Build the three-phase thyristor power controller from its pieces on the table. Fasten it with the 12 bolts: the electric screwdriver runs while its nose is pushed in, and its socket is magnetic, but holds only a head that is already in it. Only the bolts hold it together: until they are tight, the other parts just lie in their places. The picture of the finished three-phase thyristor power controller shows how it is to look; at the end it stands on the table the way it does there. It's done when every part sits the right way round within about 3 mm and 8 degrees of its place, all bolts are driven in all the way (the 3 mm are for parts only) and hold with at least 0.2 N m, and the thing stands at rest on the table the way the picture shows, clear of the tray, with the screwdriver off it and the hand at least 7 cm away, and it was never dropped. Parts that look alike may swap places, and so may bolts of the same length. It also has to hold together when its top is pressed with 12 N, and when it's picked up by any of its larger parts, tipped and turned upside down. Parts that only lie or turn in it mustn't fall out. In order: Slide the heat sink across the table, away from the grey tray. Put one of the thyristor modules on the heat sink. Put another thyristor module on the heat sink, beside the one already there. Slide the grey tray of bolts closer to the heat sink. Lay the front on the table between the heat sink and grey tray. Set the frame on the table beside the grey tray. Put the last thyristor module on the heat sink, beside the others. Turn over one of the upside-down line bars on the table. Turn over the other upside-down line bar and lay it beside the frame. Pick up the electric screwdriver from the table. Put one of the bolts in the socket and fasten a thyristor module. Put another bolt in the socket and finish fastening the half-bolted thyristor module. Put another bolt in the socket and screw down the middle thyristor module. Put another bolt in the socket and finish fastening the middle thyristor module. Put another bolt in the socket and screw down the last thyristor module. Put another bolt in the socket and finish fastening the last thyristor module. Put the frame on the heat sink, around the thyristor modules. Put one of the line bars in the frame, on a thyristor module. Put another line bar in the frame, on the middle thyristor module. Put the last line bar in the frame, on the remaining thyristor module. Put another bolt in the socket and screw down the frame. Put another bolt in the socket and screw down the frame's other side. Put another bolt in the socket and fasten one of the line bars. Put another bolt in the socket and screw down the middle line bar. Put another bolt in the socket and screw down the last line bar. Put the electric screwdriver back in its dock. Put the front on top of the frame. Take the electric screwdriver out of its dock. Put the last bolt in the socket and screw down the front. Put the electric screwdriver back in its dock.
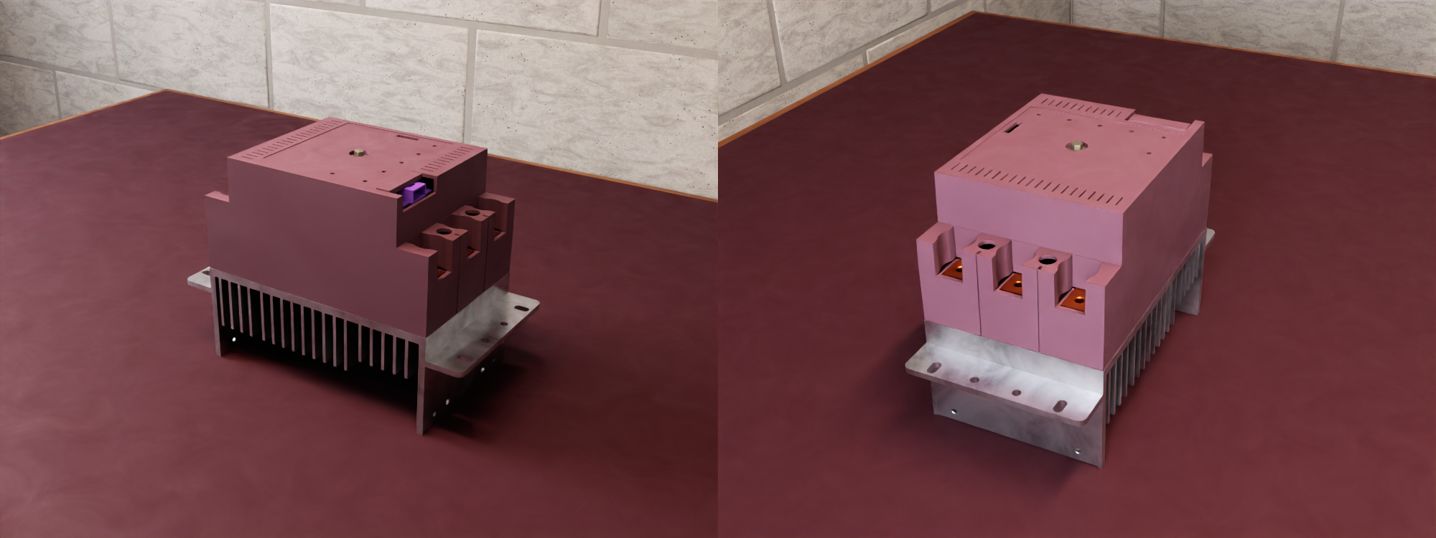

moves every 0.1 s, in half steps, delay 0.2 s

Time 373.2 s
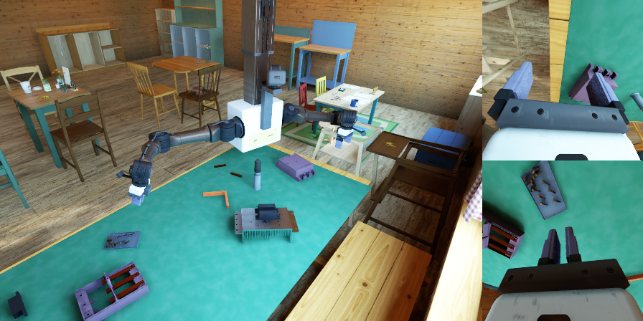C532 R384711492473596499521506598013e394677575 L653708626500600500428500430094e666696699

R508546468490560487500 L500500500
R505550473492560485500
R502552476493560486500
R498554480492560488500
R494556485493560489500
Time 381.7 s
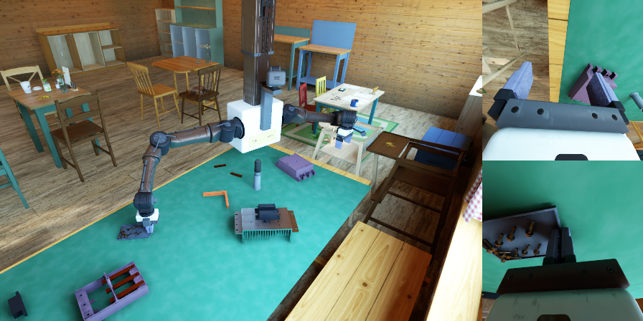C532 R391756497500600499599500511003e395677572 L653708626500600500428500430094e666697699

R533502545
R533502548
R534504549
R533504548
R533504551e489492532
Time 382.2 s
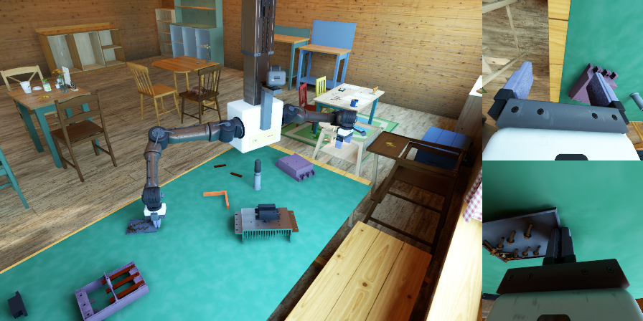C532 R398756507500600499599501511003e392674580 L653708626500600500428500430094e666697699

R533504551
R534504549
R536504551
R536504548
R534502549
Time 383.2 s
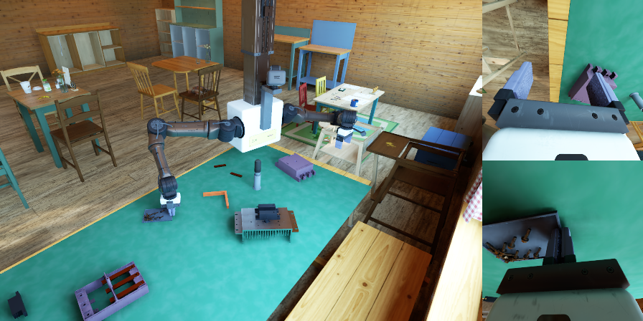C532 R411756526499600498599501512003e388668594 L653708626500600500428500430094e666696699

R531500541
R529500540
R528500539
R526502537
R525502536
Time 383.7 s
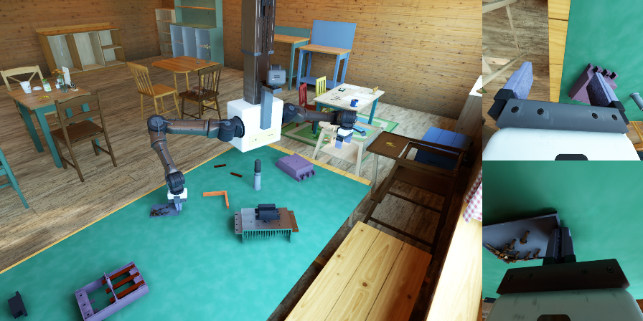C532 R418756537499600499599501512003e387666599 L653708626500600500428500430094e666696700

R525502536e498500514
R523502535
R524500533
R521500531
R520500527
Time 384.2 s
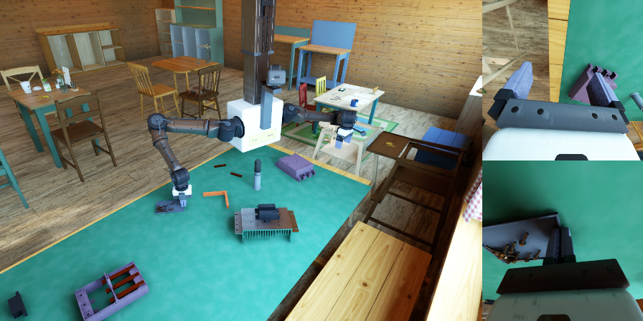C532 R423756543500600499599500511003e386665602 L653708626500600500428500431094e666696700

R516500524
R516500524
R515500526
R514500524
R512500520
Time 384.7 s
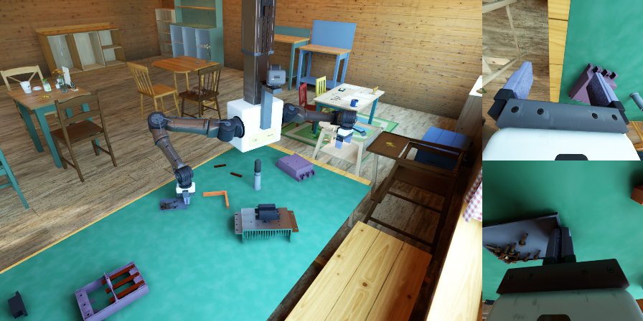C532 R427755549500600499599500512003e386663604 L653708626500600500428500430094e666696700

R513500519
R512500517
hold
hold
R503500505
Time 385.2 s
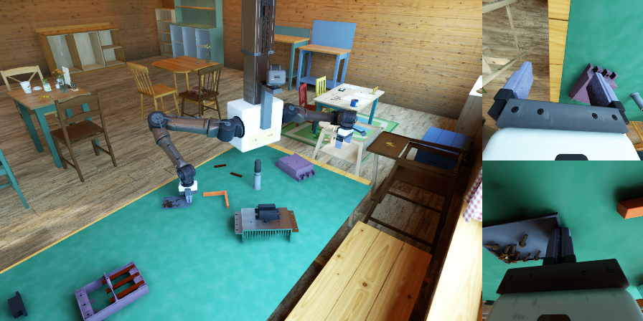C532 R429755552500600499599500511003e386663605 L653708626500600500428500430094e666696700

hold
R502506504501502498514
R502506504501502498510
hold
hold
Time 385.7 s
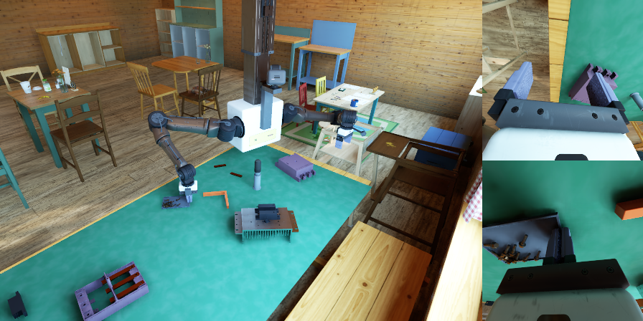C532 R429756553500600499599500511003e386663605 L653708626500600500428500430094e666696700

hold
R494490501e500502510
R499468502
R502444501
R498430499e502478538
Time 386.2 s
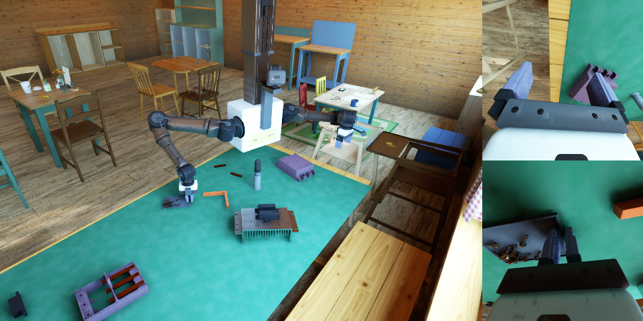C532 R429754553501600500599500510013e386663606 L653708626500600500428500431094e666696700

R497430497
R498440499
R500462500
hold
R500498500
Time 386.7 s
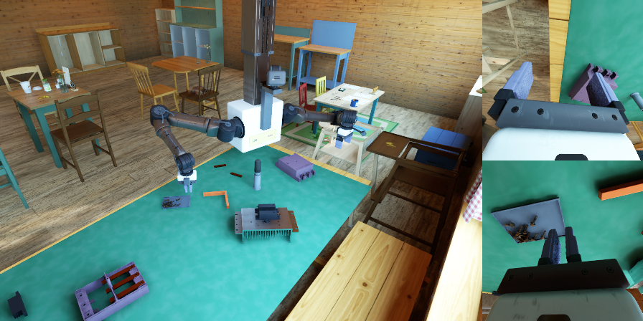C532 R429738553500600499599500510013e387658614 L653708626500600500428500430094e666696699

hold
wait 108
R500498500 L500498500
R500490500 L500490500e500488500
R500478500 L500478500e500476500
R500466500e497470500 L500466500e499464502
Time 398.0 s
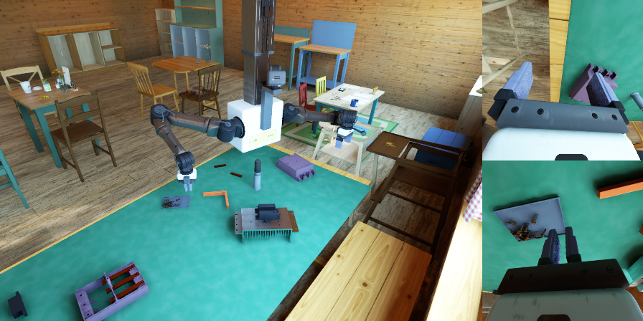C532 R429737553501600499599500510013e387657615 L653707626500600500428500431094e666696699

R500456500e498460499 L500456500e500456500
R500448500e498448499 L500448500e500446500
R500442500e500440497 L500442500e500438500
R500434500e498434499 L500434500e499432502
R500428500e497428497 L501428498e497428500
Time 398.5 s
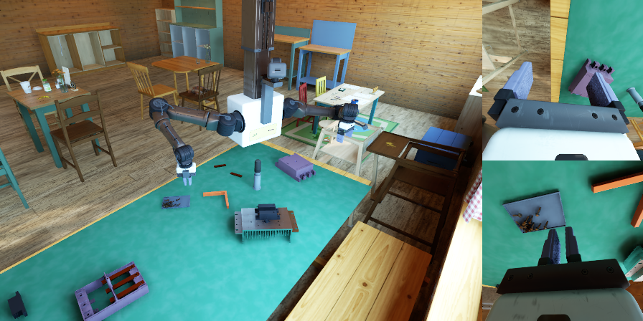C532 R429726553500600500599500510013e387648615 L653696626500600500428500431094e666686699

R500426500e495424496 L500426500e497426500
R500426500e492426494 L500426500e494426501
R499428502e488426493 L500428500e493426502
R499430502e485428490 L500430500e492430501
R500436500e482434487 L500436500e490436502
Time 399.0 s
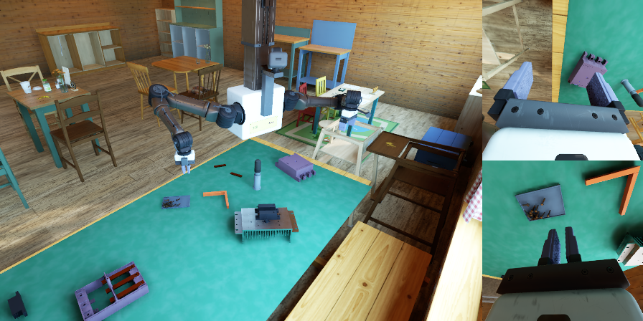C532 R429708553500600500599500510013e389629616 L653679626500600500428500431094e667668699

R499444502e479440488 L500444500e490444502
R499452502e477448486 L500452500e489452501
R499462502e476458485 L500464500e489464501
R500474500e476470485 L500474500e489474501
R499486502e477482486 L500486500e490486500
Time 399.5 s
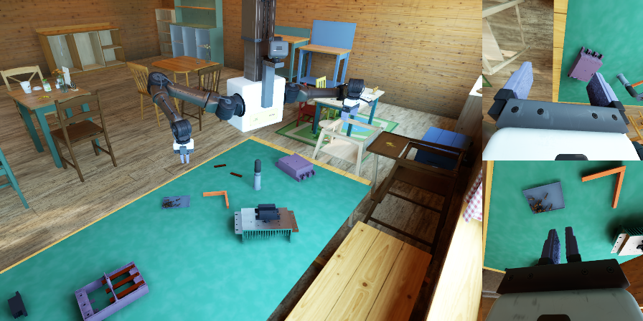C532 R429691553500600500599500510013e390614617 L653662626500600500428500430094e667651699

Re481492489
Le492500501
Re492500494
hold
hold
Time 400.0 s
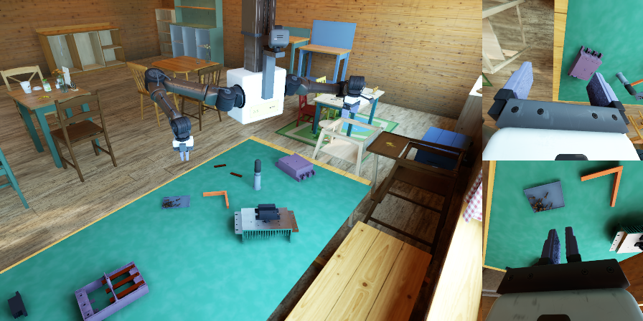C532 R429689553501600500599500510013e388608615 L654659626500600500428500431094e666647700

B499500501
B493498508
R500498500 B482495523
B468492539
B455489553
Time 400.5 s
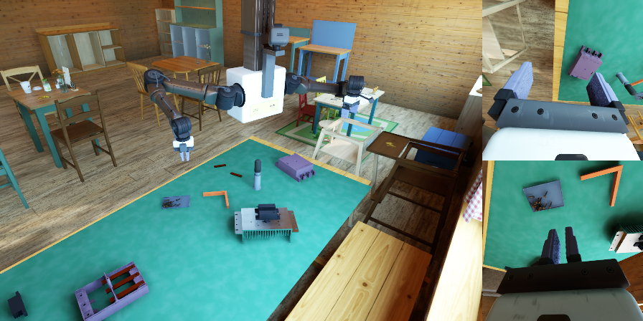C532 R430689553501600499599499511013e386610615 L653659628501600500429500430094e665647701

B446489563
B440490571
B438493572
B439497570
B446500563
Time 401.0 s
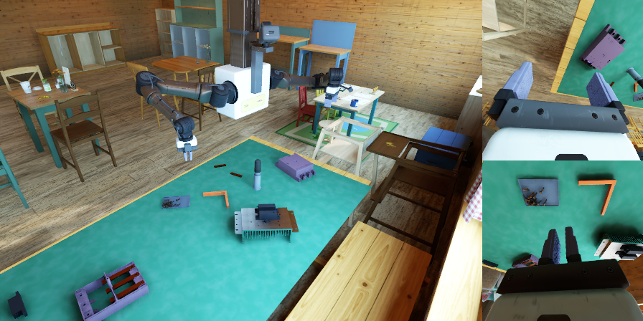C532 R433689553501600500595500530013e379610605 L638660670500600500444500417094e636647744

B455501553
B467503540
B481503524
hold
hold
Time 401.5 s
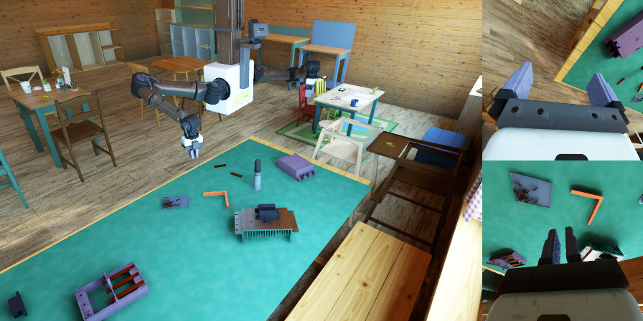C532 R440689559500600500587500550013e376610598 L615660716500600500462500407094e597647788

hold
hold
hold
hold
hold
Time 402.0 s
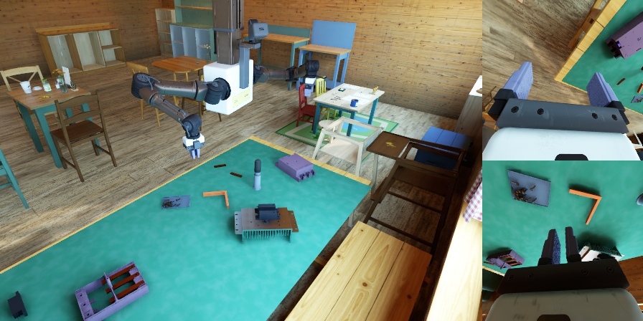C532 R441689559501600500586499551013e377610597 L614659719500600500464500407094e595647791

hold
hold
hold
hold
hold
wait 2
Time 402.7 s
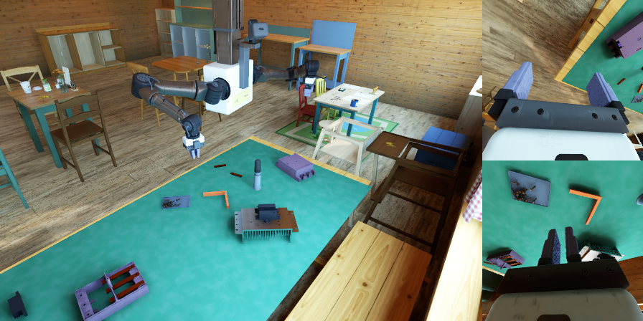C532 R441689559501600500586500551013e377610597 L614659719500600500464500407094e595647791

hold
L501504496500504500488
L506514484500518500500e506498492
L511526471500534500500e513496485
L517540457500552500500e518492476
L521550447500564500500e523490469
L521550440500568500500e525492461
L521550437500568500500
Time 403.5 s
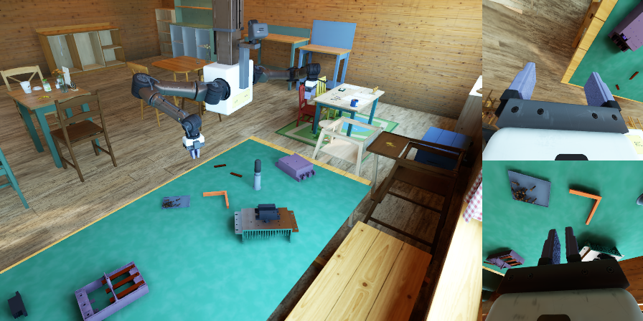C532 R441689559501600500586500551013e377610598 L616665714500600500443500418082e597647788

L518550434498568499500
L512552435498568499500
L510550438500566500500
L508548437500566500500e520520444
L507548435500568500500
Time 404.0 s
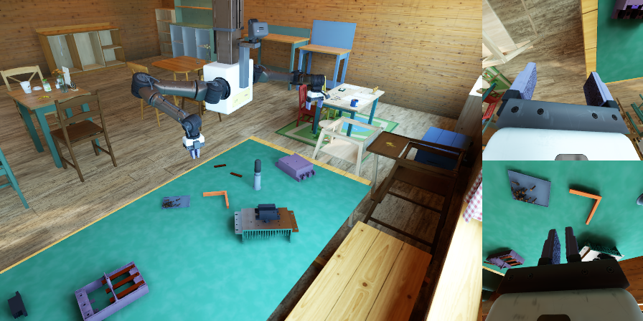C532 R441689559501600500586500551013e377609597 L621678697500600500406500466082e603650775

L505548434498568499500
L502548432498568499500
L500552428500568500500
L500552428500566500500
L498554428500568500500
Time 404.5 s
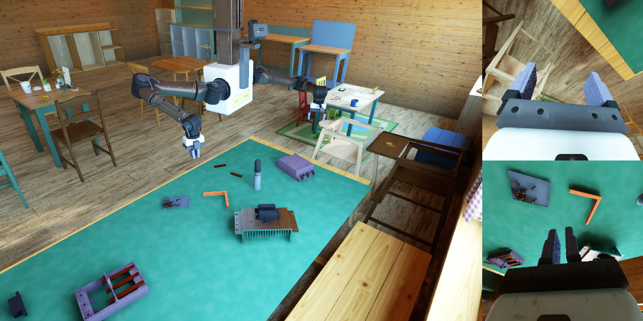C532 R441689559501600500586500551013e377610598 L623690682500600500402500521082e608656760

L492556428500568500500
L490554427498568499500
L489552426498568499500
L489552426500566500500
L484552425500566500500
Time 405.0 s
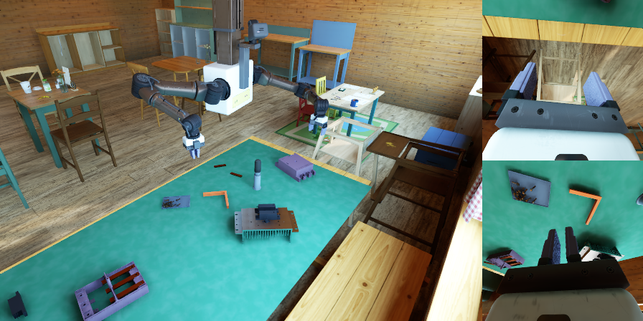C532 R441689559501600500586500551013e377610598 L621706660500600500438500578082e609662741

L483550423498568499500
L480550424498568499500e486506423
L477550424500568500500
L474546424500568500500
L469548425499568502500
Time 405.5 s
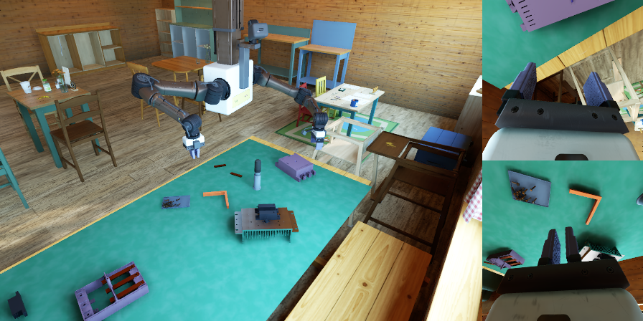C532 R441689559501600500586500551013e377610597 L617719641500600500494500600082e606666721

L468550426497568500500
L465554427498568499500
L462552427500566500500
L461548431500564500500
L466540443498552499500
